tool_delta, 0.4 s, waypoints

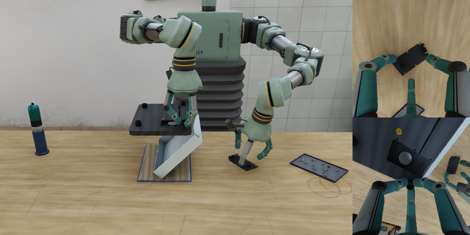R 21 321 784, 0 100 0, 100 0 -4, 13, tips 0 -16 144, 11 6 144, -13 7 144. L 225 474 860, -16 95 27, -48 -31 82, 72, tips 0 44 147, 38 -22 147, -38 -22 147. Base. Camera 515, 0 37 93, 100 1 0

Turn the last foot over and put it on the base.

R501499512500499500487t500505498i493497496m507495497 L500500500500500500501t500501500i500500500m500500500 B500500500
